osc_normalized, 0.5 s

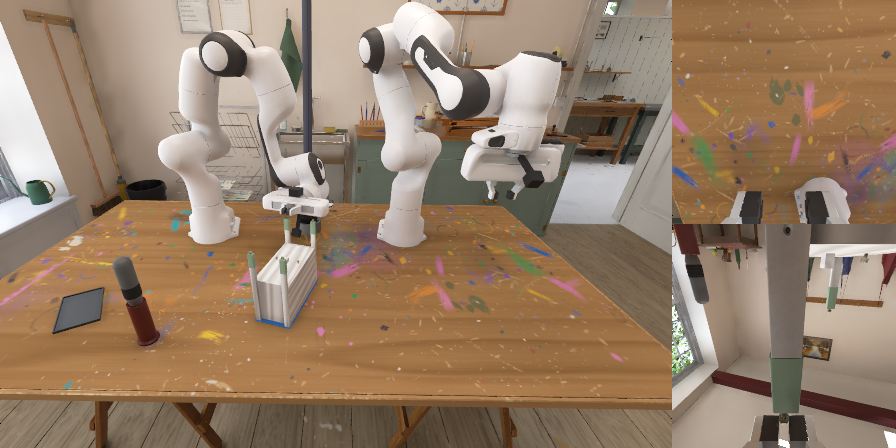R 300 -30 218, 95 -28 11, 28 96 0, 6. L 430 491 330, 1 0 -100, 0 -100 0, 27. Camera 1107 109 591, -89 0 -45, -1 100 1

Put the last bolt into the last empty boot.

[0.019, -0.006, 0.007, 0.106, 0.399, 0.000, 1.00, 0.000, 0.000, 0.000, 0.000, 0.000, 0.000, 0.32]
